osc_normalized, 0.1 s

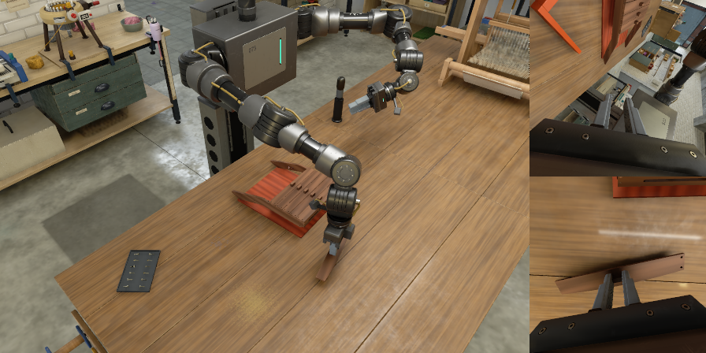R 688 -286 43, 0 0 -100, -28 96 0, 17. L 420 157 213, -52 -77 -36, 1 -43 91, 22. Base. Camera 1085 -961 1008, -53 53 -66, 72 70 -3

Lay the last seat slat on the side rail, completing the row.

[-0.004, 0.000, 0.104, -0.001, -0.003, 0.016, 1.00, 0.000, 0.000, 0.000, 0.000, 0.000, 0.000, 0.60, 0.000, 0.000, 0.000]
